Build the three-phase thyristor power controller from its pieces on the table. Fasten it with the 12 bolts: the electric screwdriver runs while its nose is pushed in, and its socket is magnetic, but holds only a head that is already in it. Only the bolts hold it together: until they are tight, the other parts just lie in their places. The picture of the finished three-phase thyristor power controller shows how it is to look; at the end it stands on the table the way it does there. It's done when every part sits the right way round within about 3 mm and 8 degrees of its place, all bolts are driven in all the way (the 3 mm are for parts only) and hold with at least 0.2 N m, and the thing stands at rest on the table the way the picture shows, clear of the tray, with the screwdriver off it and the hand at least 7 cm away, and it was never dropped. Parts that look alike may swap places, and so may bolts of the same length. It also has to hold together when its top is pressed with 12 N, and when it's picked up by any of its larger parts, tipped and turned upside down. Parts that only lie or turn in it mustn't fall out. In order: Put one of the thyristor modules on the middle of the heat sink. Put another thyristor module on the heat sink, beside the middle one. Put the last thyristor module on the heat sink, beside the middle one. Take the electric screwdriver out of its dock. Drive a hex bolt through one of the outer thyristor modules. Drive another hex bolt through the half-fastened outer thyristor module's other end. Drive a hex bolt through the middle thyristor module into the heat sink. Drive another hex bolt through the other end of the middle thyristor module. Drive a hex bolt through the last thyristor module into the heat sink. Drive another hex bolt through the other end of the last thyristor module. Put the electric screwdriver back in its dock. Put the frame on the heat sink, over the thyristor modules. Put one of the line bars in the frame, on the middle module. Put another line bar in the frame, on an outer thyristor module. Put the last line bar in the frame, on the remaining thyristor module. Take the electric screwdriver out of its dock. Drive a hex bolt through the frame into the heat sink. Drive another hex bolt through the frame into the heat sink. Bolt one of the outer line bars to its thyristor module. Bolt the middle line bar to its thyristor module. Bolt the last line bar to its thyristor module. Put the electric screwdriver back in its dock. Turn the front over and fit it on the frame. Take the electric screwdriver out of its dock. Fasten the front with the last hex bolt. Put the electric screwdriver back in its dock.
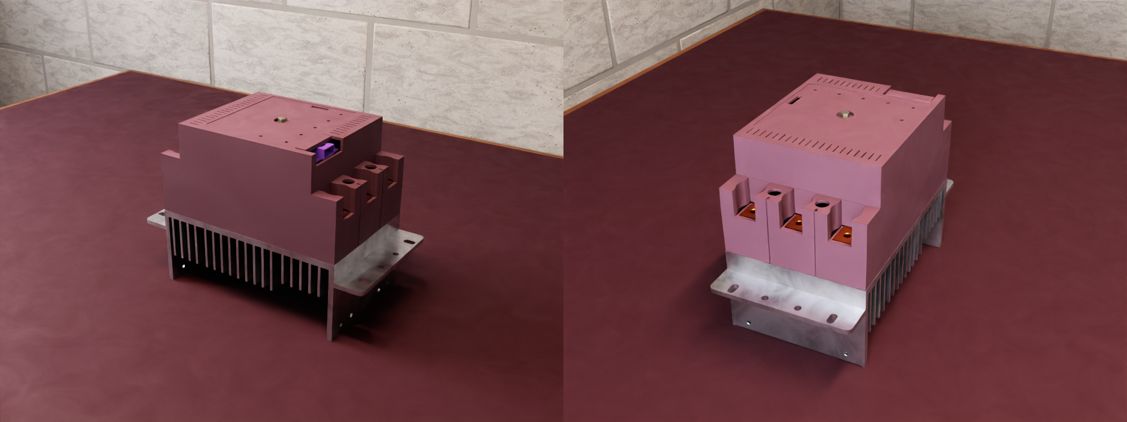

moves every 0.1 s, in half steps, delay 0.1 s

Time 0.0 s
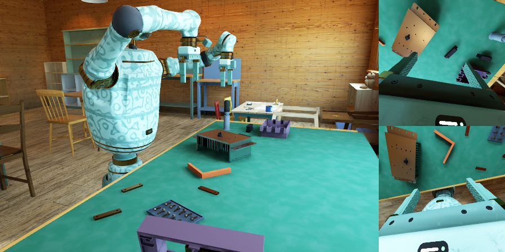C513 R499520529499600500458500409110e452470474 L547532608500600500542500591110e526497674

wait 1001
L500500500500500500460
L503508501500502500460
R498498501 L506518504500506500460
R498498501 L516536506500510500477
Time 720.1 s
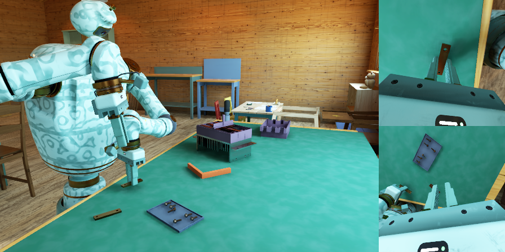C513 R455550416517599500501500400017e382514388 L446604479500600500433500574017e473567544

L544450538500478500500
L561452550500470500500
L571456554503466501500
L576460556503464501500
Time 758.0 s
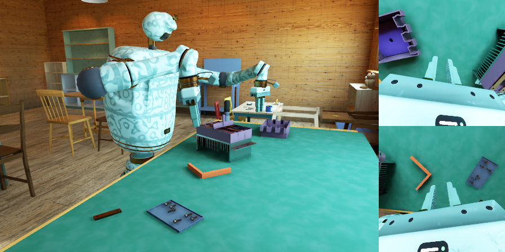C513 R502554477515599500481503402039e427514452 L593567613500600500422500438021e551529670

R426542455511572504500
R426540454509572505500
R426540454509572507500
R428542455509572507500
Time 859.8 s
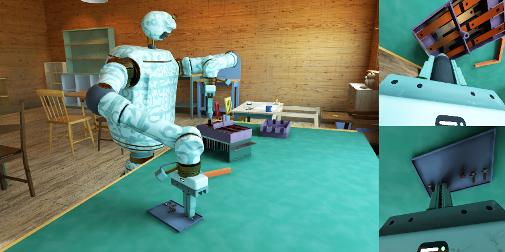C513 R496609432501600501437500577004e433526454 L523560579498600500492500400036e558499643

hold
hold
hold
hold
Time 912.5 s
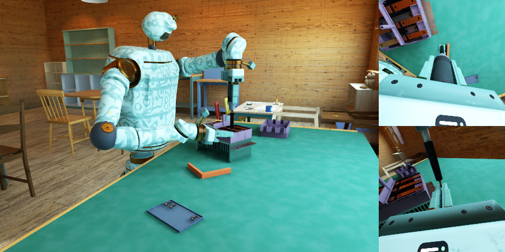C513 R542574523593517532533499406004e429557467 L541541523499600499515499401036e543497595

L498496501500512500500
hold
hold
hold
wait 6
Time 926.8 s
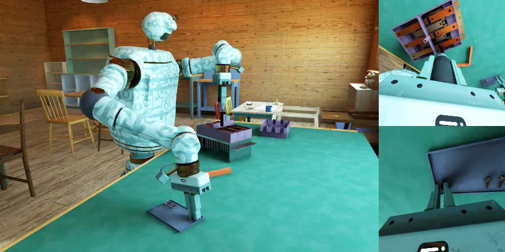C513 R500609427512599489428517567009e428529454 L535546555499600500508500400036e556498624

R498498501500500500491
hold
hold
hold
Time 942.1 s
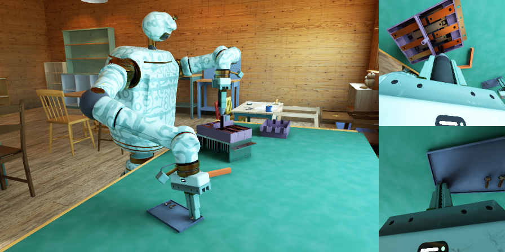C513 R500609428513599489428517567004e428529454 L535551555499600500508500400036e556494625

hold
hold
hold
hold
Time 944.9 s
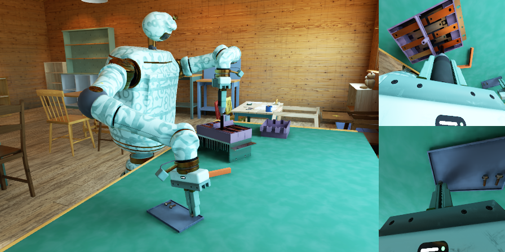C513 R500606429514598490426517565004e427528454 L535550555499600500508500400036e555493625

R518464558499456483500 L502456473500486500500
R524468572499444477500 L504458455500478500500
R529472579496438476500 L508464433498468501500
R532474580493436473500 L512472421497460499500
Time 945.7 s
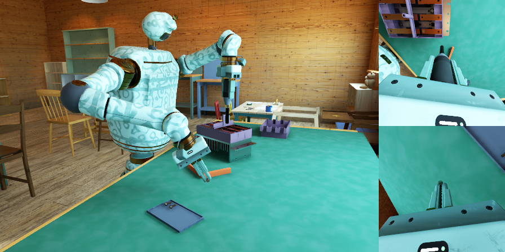C513 R512592460551586505415551487004e415523455 L538537532499600500546501411036e545484605

R532470584475444463500 L502492488
R529468583475446461500
R528468581472450460500e503504501
R527470582467452460500
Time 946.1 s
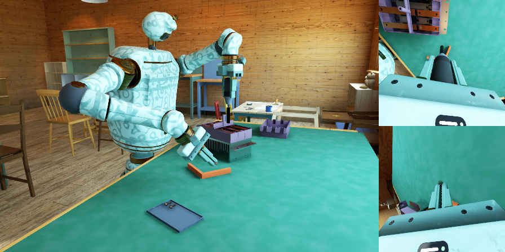C513 R519586477569571515446563444004e414524455 L538536529499600499549500413036e543483602

R526470580464454457500
R526472580463458455500
R528470580461462456500
R528470580461466454500
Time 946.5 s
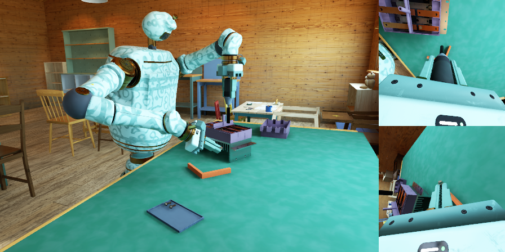C513 R526579495582552523490553416004e416529456 L538536529499600499549500413036e543483602

R528468580458470453500
R528468580457472451500
R530472574461478454500
R532478565466484460500e533560525
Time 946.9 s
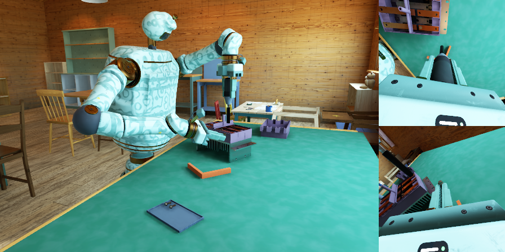C513 R533573512591529530525521405004e420542460 L538536529499600499549500413036e543483602

R532486549476490473500
R530494535485494485500
R523500518492498492500
R515500509 L498498501
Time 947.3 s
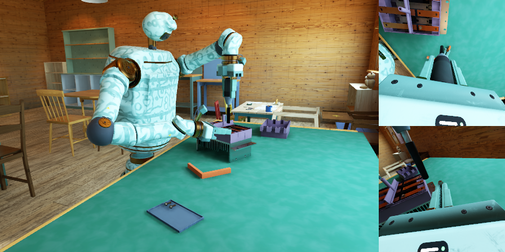C513 R540571522593518533533500406004e428553464 L538536529499600499549500413036e543483602

hold
hold
hold
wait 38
L499496498500498500500
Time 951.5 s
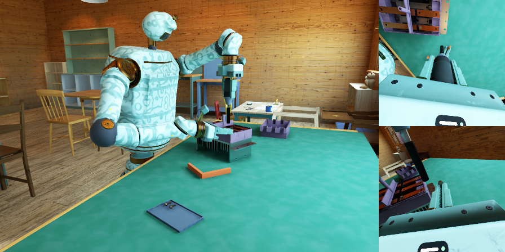C513 R541571523593518532533499406004e430554465 L538536529499600499549500413036e543483602

L503498492
L506500484500496500500
L509502476500492500500
L509502475497492499500
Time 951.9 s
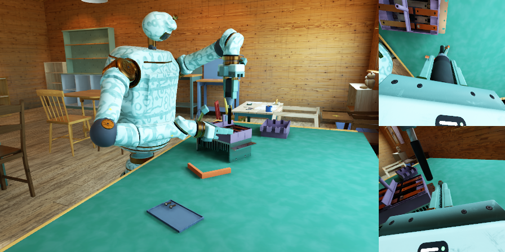C513 R541571523593518532533499406004e430554465 L539537527499600499552500414036e542484600

L506502482497494499500
L503502492
L501502497
hold
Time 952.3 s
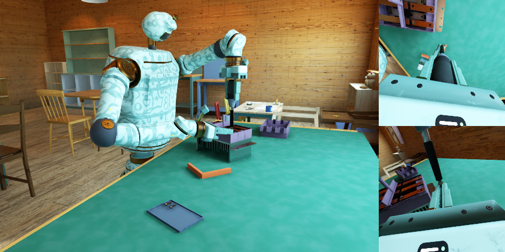C513 R541571523593518532533499406004e430554465 L541538523499600498555499416036e541486596

R498498501
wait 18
L498498501
L499500503
L499502503
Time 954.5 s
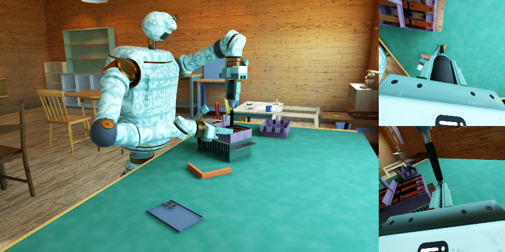C513 R541571523593518532533499406004e430554465 L541538523499600498555499416036e541486596

L499504503500502500500
L499504503500510500500
L499502503500518500500
L499500503502524499500
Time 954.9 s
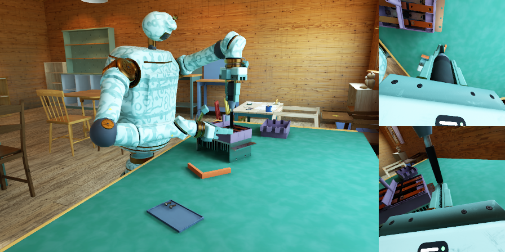C513 R541571523593518532533499406004e430554465 L541540523499600498552499414036e541487597

L499498503502530499500
L498498501500532500500
L501496502500530500500
L499496503502524499500
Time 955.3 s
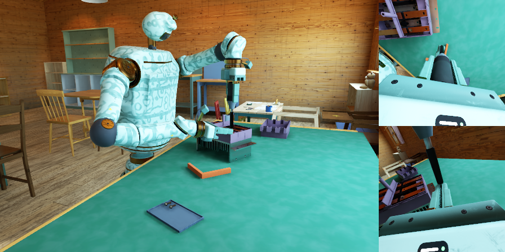C513 R541571523593518532533499406004e430554465 L541540523498600498532499405036e542489596

L498498501502516499500
hold
L499496503500502500500
L499496503
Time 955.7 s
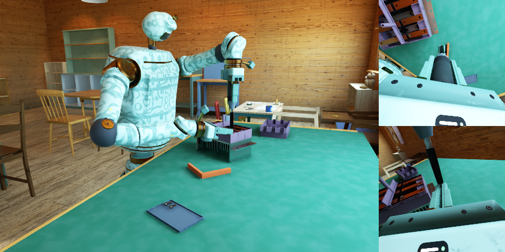C513 R541571523593518532533499406004e430554465 L541540523499600499520499402036e542491596

hold
hold
hold
hold
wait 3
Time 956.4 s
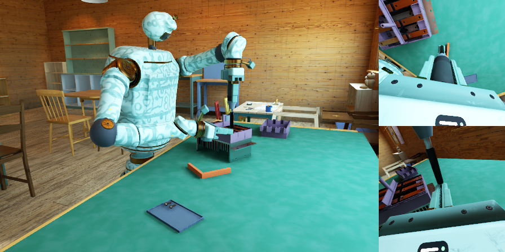C513 R541571523593518532533499406004e429554465 L541540523498600498519499402036e542491596

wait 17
R500500500500500500514
R500500500500500500510
hold
hold
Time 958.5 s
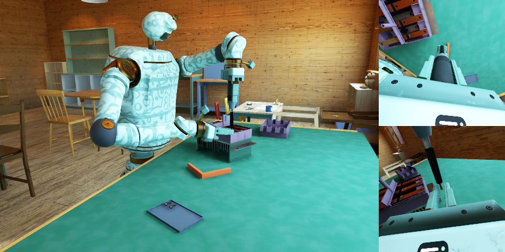C513 R541571522593518532533499406014e430554465 L541540523498600499519499402036e542491596

R496498500
R490496498
R480498489504500505500
R468502477512502512500
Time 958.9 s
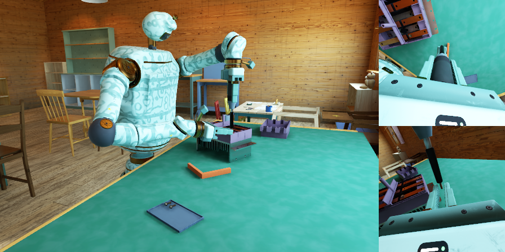C513 R540571522593518533533500406014e429554465 L541540523498600499519499402036e542491596

R460510463524508525500 L500494504
R459518450534512538500 L499490513
R458522442539516546496 L500482530
R457524436542522552500 L503474549
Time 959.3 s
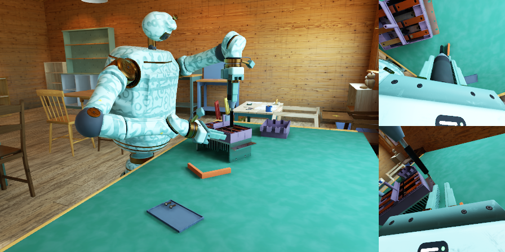C513 R531574512589532531523526406012e421544460 L541539525499600499519499402036e543490597

R456526434543526554500 L507472567
R454528433543530554500 L506476580503500501500
R454530433540536553500 L507486586e525478579
R455528430537540551500e477458497 L506498589
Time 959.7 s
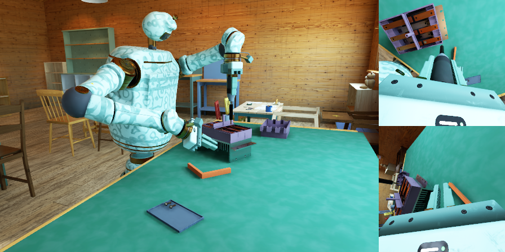C513 R521580498578556528487558420009e415528455 L543534540499600499519499402036e549486611

R453528431535542550500 L505510587502500499500e521500580
R454530433533544551500e482484499 L508524579
R455524430529550548500 L503522564e513510560
R452528434527552547500 L499528544
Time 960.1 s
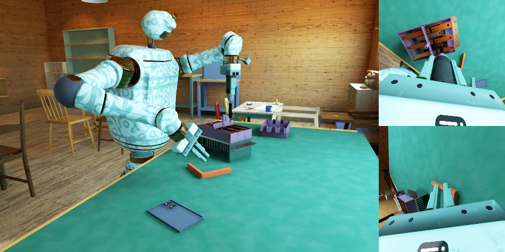C513 R510587483561576522440563450009e410520455 L544538558499600499519499402036e554486629

R450524430522554545500 L499516522
R449528431517556545500 L497514508
R451524427514560544500 L498506501
R451522427512562543500
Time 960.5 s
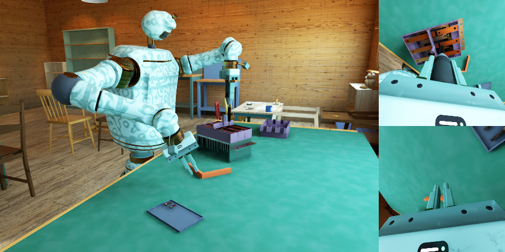C513 R499592467540590515409541492009e409518456 L544542562499600500519500402036e555489634

R450522430507562541500
R449522431502564540500
R453522435499562538500
R461520440494554533500
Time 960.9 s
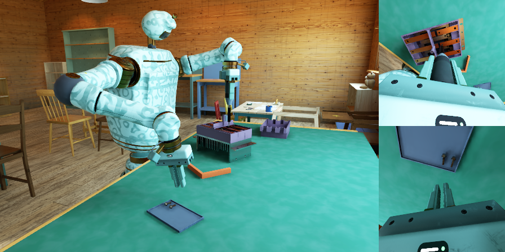C513 R488597452516598507409512540009e411518455 L544542562499600500519500402036e556489634

R471516454493542525500
R481508471494528516500
R491504484495516509500
hold
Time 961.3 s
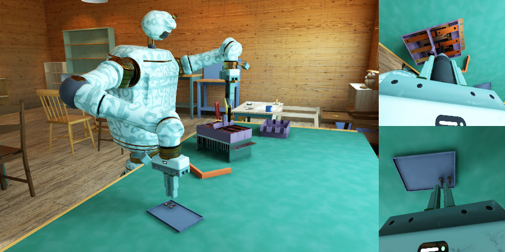C513 R483600444501600502423500564009e415520454 L544542562499600500519500402036e556489634

hold
hold
R498498501
hold
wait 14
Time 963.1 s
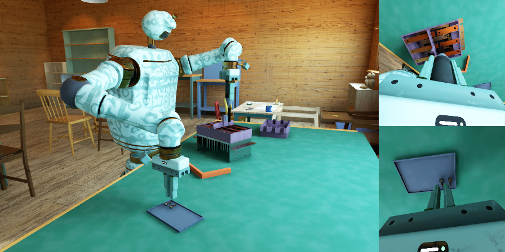C513 R483600443500600501423499564009e415520454 L544542562499600500519500402036e556489634

hold
hold
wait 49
R500500500 L501498502
R501504502 L501500502
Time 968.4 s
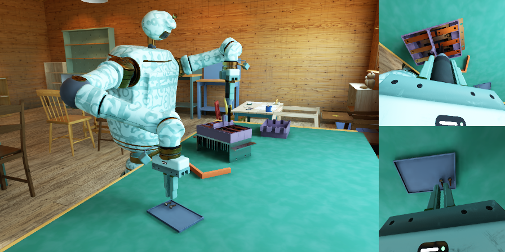C513 R483600443500600501423499564009e415520454 L544542562499600500519500402036e556489634

R502510506 L500502500
R503518507 L497506499
R503524507 L497506499
R505526507 L498506501
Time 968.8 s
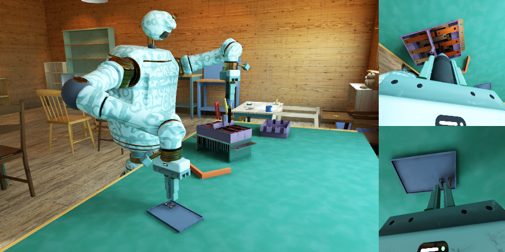C513 R483603444500600501424499564009e416521454 L544543562499600500519500402036e556490634

R504522505 L498506501
R501516502 L498504501
R498512501 L498502501
R498508501
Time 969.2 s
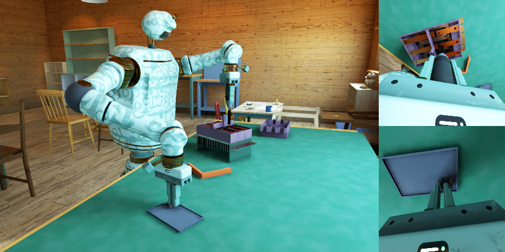C513 R484608445500600501423499564009e418524454 L544545562499600500519500402036e556491634

L499498503
hold
hold
R500498500499502498491
